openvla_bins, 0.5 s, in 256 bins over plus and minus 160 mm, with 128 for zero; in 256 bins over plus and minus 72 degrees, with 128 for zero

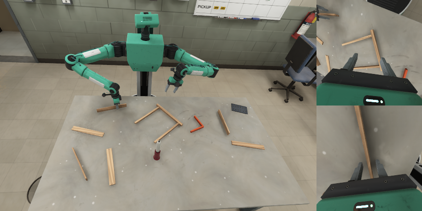R -368 5 1467, -8 68 73, -33 -71 62, 40. L 98 -119 1332, -37 70 62, 89 7 45, 70. Base. Camera 1127, 8 -68 -73

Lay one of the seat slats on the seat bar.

128 127 128 128 128 128 0 128 128 128 128 128 128 162 128 128 128
